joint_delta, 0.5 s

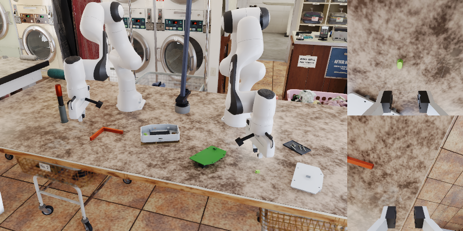R joints -26 14 30 124 -10 44 -96, 619 -322 199, 0 0 -100, 96 29 0, 22. L joints 11 16 -26 140 16 27 -88, 527 499 102, 0 0 -100, -87 -49 0, 32. Camera 1658 477 808, -85 -28 -44, -31 95 0

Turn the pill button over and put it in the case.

R500500500500500501499500 L479536525496533469474500
